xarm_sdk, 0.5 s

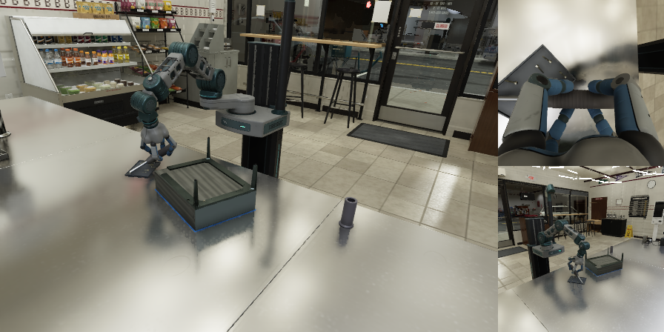R 570 -44 819, -37 -14 -92, -54 83 10, 42, tips 0 -31 155, 30 0 155, 0 30 155, -30 0 155. Base. Camera 1423 970 1358, -76 -50 -41, -57 82 5
arm.set_servo_cartesian([569.5, -44.4, 819.2, 174.0, -22.7, -144.5])
arm.set_gripper_position(224)
arm.move_thumb(0.0, -30.9, 154.9)
arm.move_index(30.2, 0.0, 154.7)
arm.move_middle(0.0, 30.3, 155.1)
arm.move_ring(-29.7, 0.0, 154.6)
base.move(0.0, 0.0, 0.0)

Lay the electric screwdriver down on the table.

arm.set_servo_cartesian([571.0, -41.3, 819.5, 178.9, -27.7, -145.3])
arm.set_gripper_position(144)
arm.move_thumb(0.0, -13.0, 147.0)
arm.move_index(-0.8, -6.0, 137.7)
arm.move_middle(4.0, 2.2, 141.0)
arm.move_ring(-1.0, -6.0, 138.8)
